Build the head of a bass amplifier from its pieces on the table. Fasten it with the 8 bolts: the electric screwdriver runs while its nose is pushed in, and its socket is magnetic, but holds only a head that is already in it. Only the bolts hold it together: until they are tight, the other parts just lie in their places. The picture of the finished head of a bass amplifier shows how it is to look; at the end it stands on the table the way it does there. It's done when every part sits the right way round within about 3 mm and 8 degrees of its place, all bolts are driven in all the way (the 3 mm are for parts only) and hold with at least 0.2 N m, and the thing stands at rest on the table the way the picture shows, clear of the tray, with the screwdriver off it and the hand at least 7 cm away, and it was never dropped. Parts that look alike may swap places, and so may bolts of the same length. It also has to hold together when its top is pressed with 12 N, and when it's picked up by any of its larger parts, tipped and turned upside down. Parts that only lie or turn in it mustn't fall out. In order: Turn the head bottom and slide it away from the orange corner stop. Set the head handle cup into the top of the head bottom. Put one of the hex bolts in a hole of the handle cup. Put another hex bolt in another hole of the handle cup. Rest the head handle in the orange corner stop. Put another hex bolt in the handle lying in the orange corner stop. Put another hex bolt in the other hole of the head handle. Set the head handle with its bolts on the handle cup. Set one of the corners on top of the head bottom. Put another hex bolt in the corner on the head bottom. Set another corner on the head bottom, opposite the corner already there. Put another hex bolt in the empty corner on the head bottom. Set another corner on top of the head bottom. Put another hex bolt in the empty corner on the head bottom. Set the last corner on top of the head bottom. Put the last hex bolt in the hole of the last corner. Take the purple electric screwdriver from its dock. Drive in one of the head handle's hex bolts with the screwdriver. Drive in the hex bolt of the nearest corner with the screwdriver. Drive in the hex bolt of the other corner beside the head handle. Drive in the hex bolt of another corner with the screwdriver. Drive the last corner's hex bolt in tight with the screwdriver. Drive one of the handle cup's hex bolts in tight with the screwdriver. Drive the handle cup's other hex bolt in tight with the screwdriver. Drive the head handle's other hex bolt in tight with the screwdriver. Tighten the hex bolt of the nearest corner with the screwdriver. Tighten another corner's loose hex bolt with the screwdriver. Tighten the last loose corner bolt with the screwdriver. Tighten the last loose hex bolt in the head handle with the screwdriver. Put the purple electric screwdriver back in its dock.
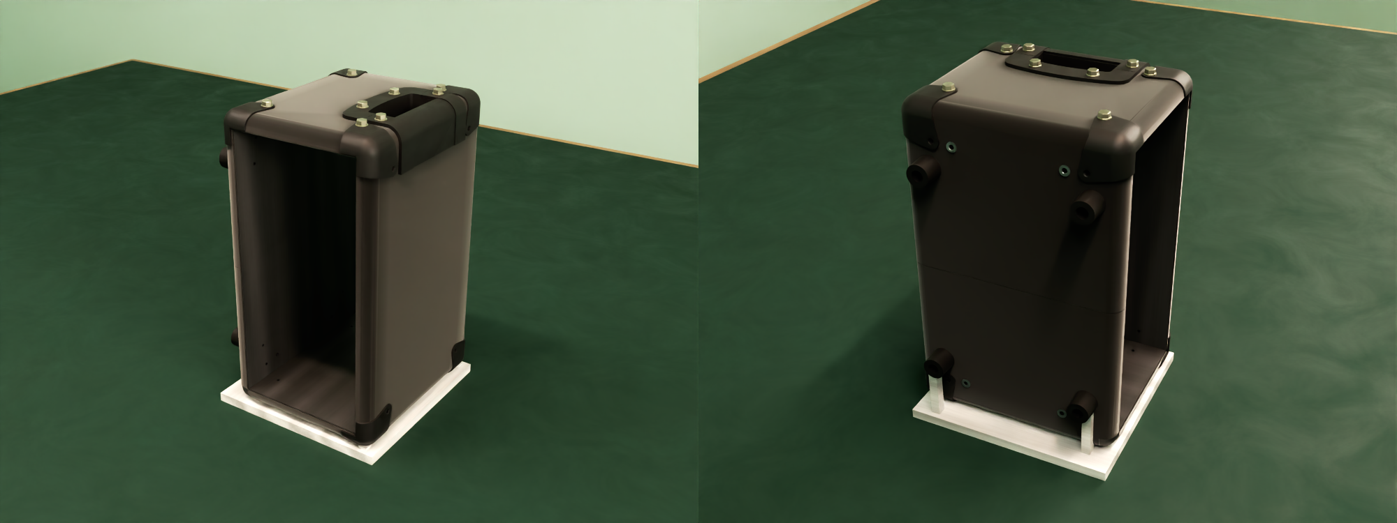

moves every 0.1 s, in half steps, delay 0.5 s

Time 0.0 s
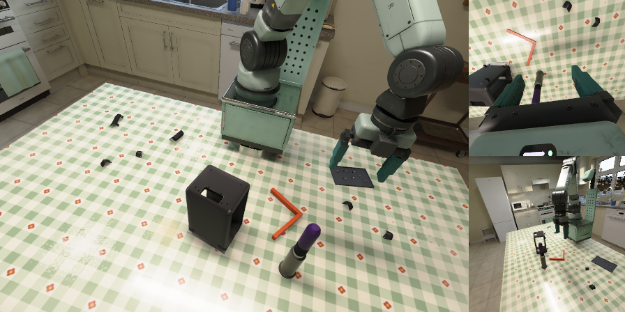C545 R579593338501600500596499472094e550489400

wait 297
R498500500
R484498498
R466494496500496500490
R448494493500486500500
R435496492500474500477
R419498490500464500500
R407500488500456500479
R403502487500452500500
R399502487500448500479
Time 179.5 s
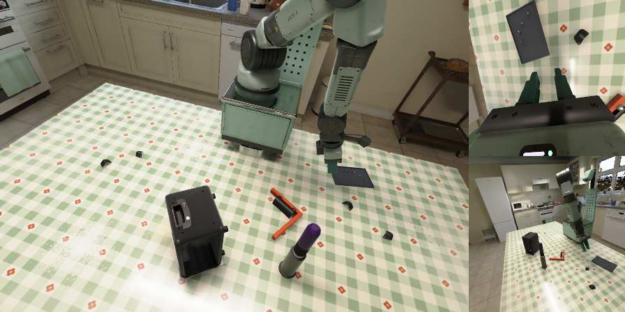C545 R601641389539592509487515402032e556508377

R541524525498474471500
R532526518499482480500
R521528511502490488500
R511524507
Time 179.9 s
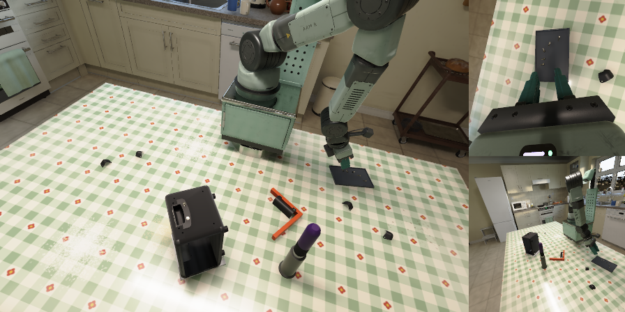C545 R616646399555582514517506402032e573517378

R504514502
R500504500
hold
hold
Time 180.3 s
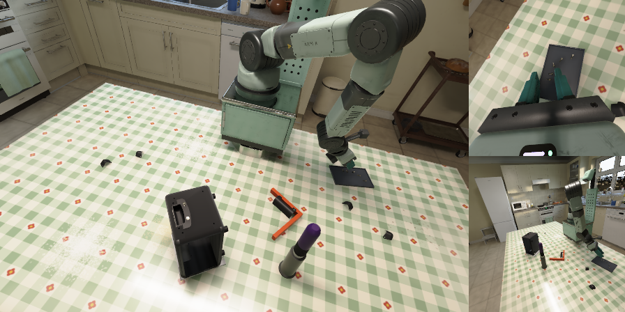C545 R624652404566572523534500406032e576529372

hold
hold
hold
hold
hold
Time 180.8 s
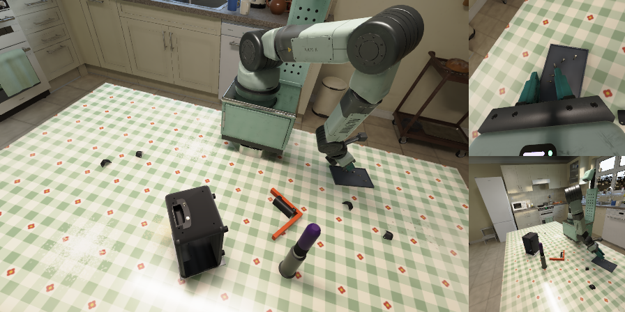C545 R625654405566571524534500406032e578534371

R500502500500500500492
R500510500
R500518500500498500486
R500520502
R500518502
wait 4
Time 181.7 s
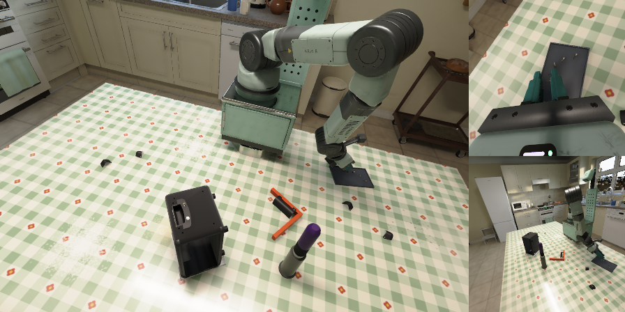C545 R625656405566571525535500406018e578536370

hold
hold
hold
R502502498
hold
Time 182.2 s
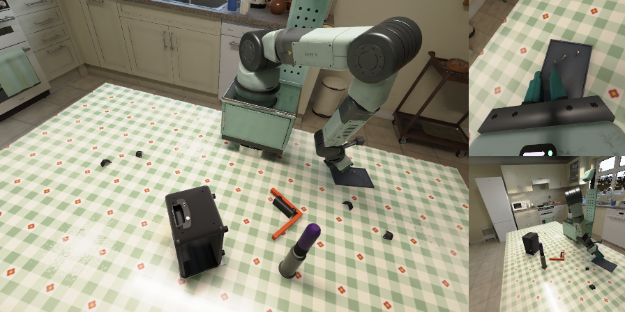C545 R625658405566571525535500406018e579538370

R500500500
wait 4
R500502500
R500506500
R500508500
R500508502
R500506502
R500506500
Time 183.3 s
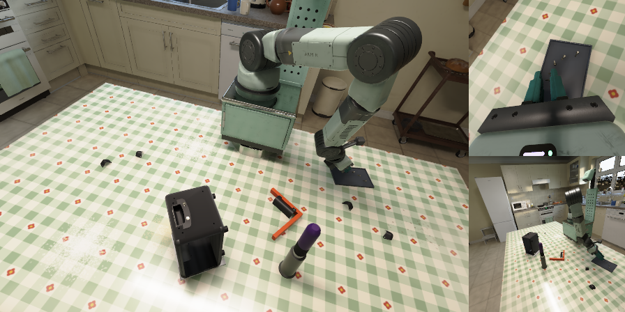C545 R625659405566571525535500406018e579538370

hold
R500504498
R500500500
hold
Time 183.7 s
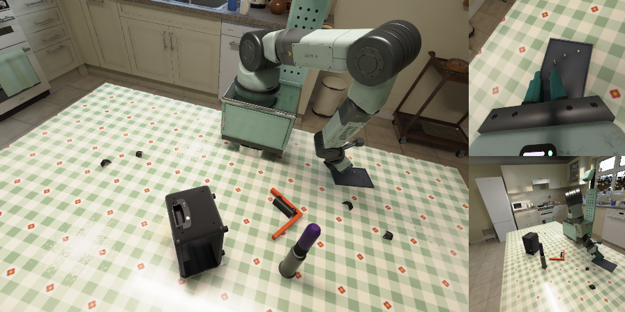C545 R625660405566571525535500406018e580540369

hold
hold
hold
hold
R500500500500500500497
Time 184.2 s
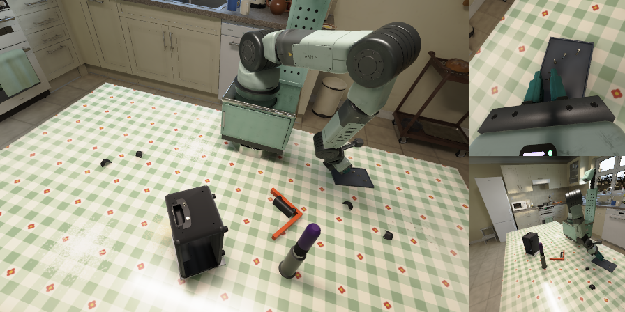C545 R625660405566571525535500406018e580540369

hold
R500500500500498500497
hold
R500500500500500500497
hold
R500500500500500500497
hold
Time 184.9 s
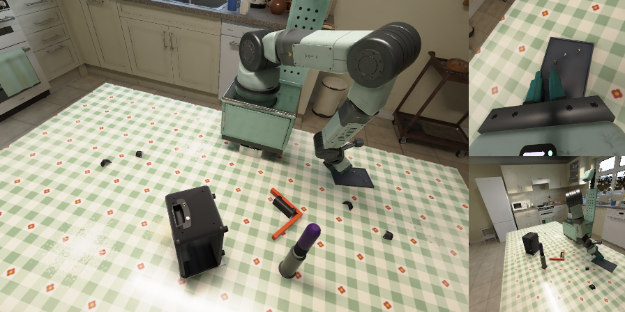C545 R625661405566571525535500406012e580540369

R500500500500500500497
hold
hold
hold
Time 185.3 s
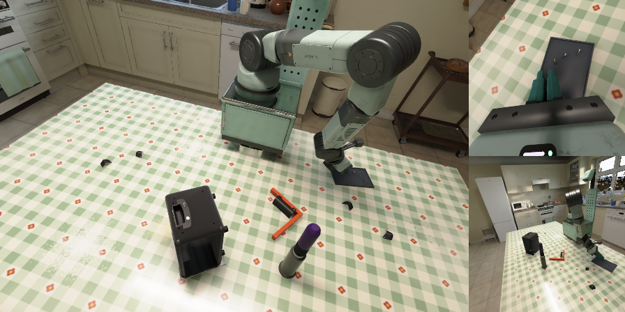C545 R625661405566571525536500407002e580540369

hold
hold
hold
hold
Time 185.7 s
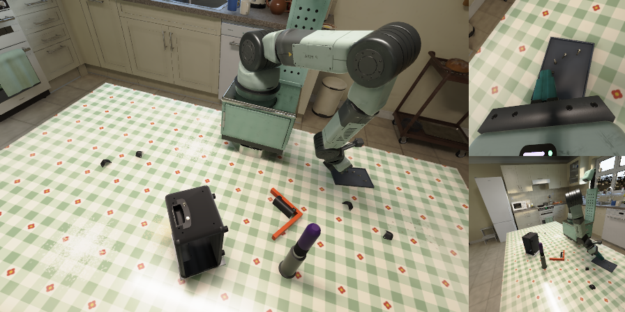C545 R625661405566571525536500407000e580540369

R500500500500500500518
hold
hold
hold
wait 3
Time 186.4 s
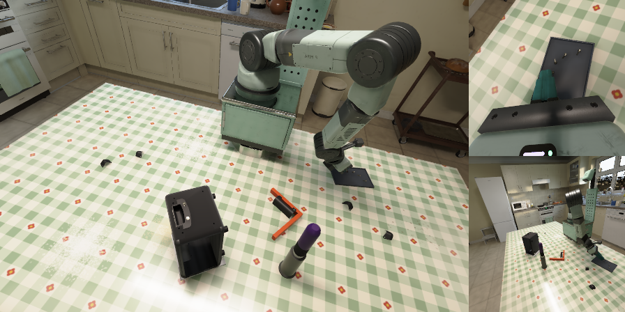C545 R625661405566571525536500407006e580540369

hold
hold
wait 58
R500494500500500500503
R498484500
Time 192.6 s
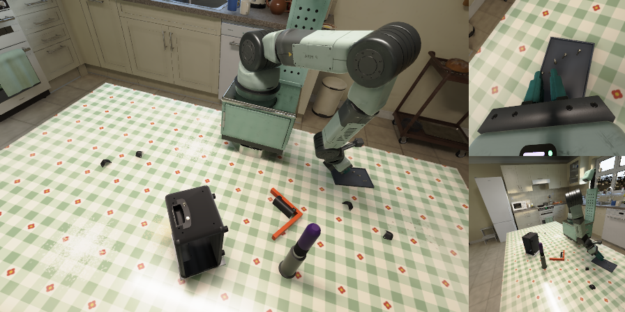C545 R625661405566571525536500407018e580540369

R500476500500500500512
R500474500
R502478500
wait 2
R500500500
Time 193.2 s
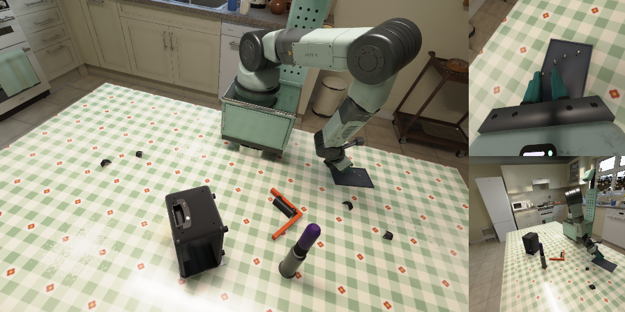C545 R625658405566571525536500407028e579539370

hold
hold
hold
hold
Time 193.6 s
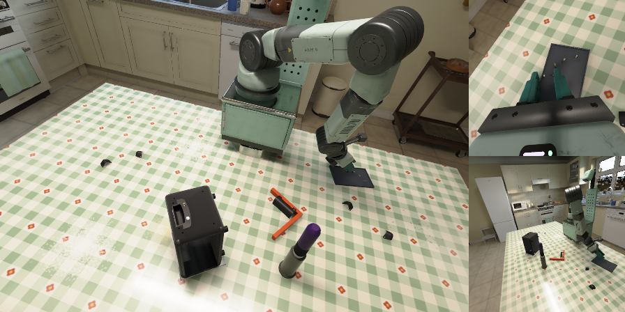C545 R625655405566571525536500407030e578534371

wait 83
R500498500
R498488502498498500500
R495476505496492498500
R493474509492482497500
R493476511489472495503
R492482513485462492500
R493486511481454491497
R493488511479450489500
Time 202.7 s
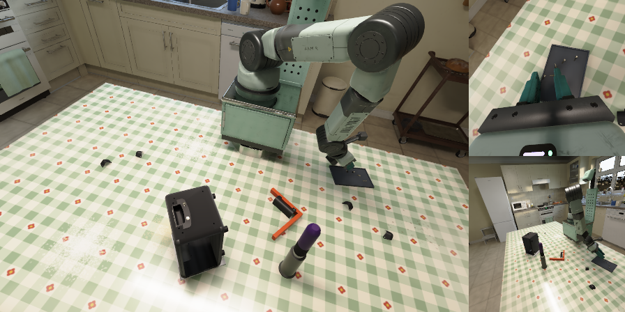C545 R625653406566571525537499407030e578533371

R492488513479446487492
R492490513479446487500
R493492511477444487500
R493492511477442487500
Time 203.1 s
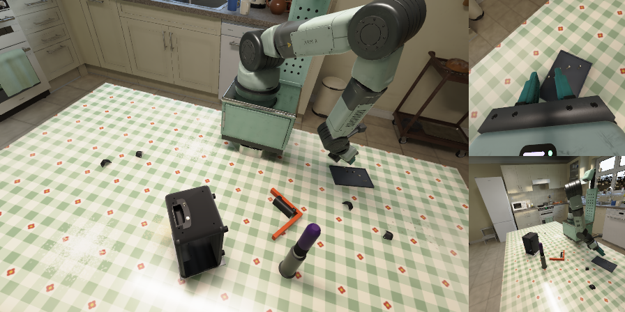C545 R623648408563570533557488418033e576528373

R492494513479444487497
R492494513478444485500
R492494513480446485500
R492494513480446485500
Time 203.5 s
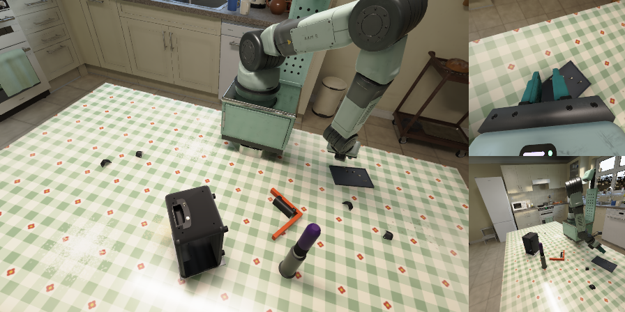C545 R622646410553572545582471450025e576524375

R492496513480444485497
R492498515480442485507
R492498515482444484500
R492498515482444484500e522488531
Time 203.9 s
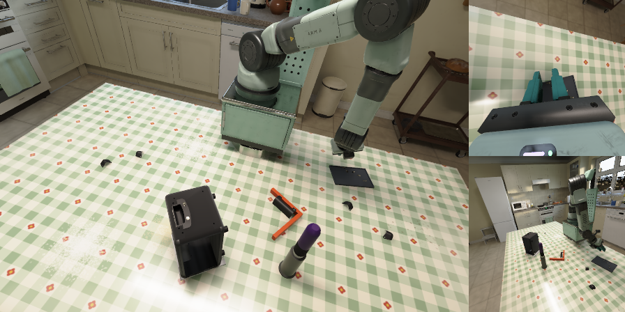C545 R620644413540575553590457493022e578521379

R494498513482444484497
R499502506482444486507
R504508497482442484505
R509508491484444484500
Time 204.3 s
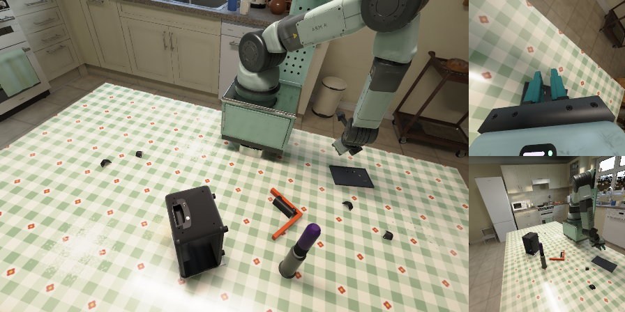C545 R618644416526579555578449536019e582518385

R509508491484444486500
R509508491484444486500
R509508491484444484500
R509508491486442484500e519500527
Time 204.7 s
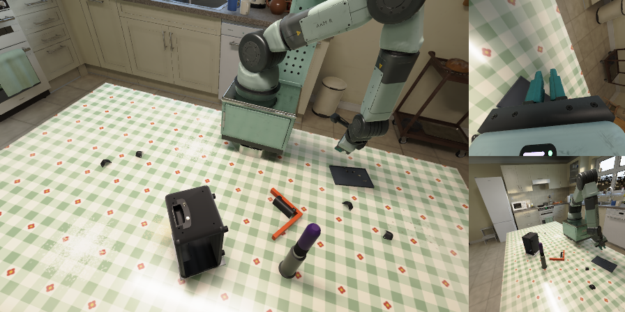C545 R618644418513584552549448571016e587516391

R511508491486442484500
R509508491486442486503
R509508489486442486500
R508508487486442486500
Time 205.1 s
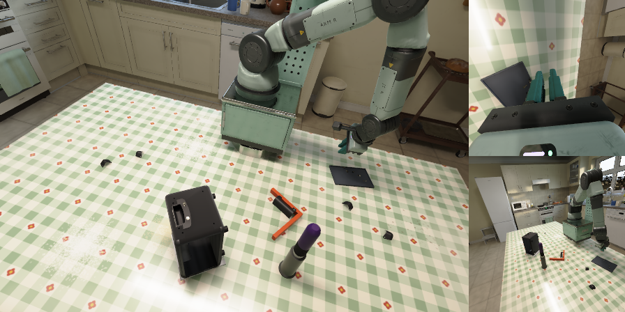C545 R620646416503589546509454588014e591516396

R506506487486442486500
R508506487488442486494
R507508489488442486500
R507510491488442486500
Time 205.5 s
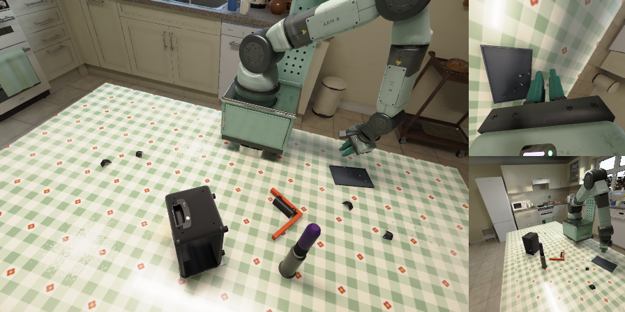C545 R622647414495593536466465587014e595517401

R507510491487442488500
R507512491487442488500e515502526
R507512491487442488500
R505512491487446490500
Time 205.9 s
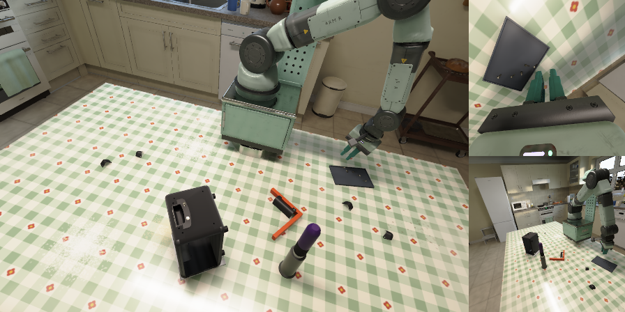C545 R623649411492597523428478566011e596517404

R505512489489450491500
R507514491491458493500
R507516493493466495500
R507520495495478495500
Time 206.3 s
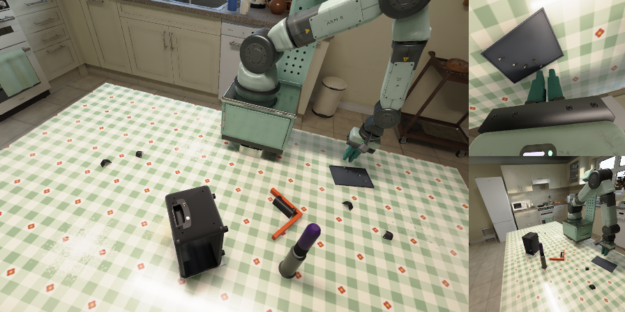C545 R625651409494599511405491531011e599517408

R505522495496488498500
R502516496
hold
hold
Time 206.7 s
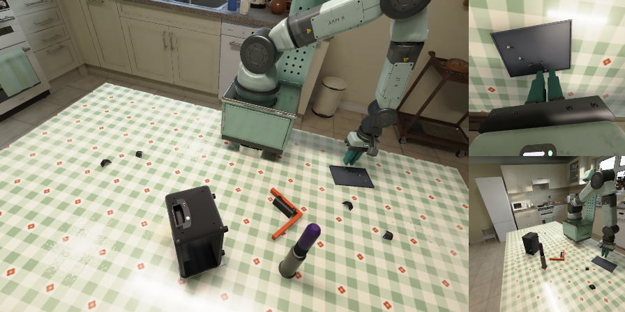C545 R626654407498600502400498497011e601518411

hold
hold
hold
hold
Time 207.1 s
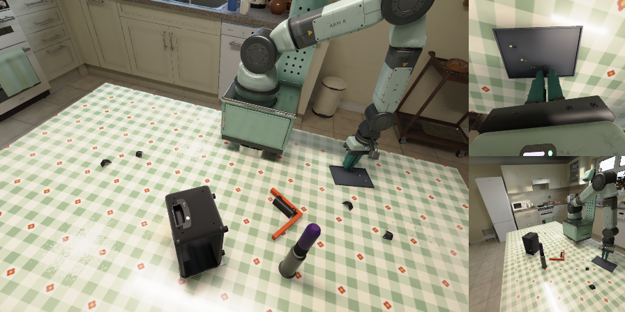C545 R627658407499600500401499489011e604521412

hold
hold
hold
R500500498
R501504490
R505514474500498498500
R507518465
R506514472
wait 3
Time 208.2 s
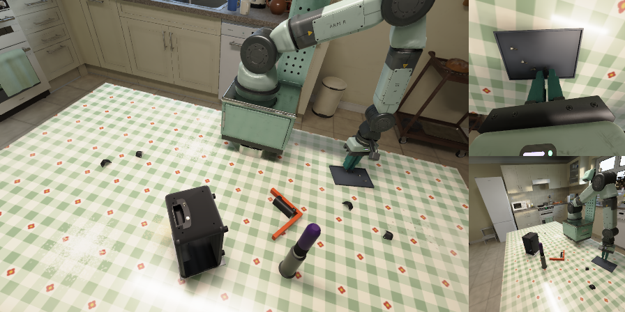C545 R627658405499600500401499489011e604521411

hold
hold
R500502500
R500506500
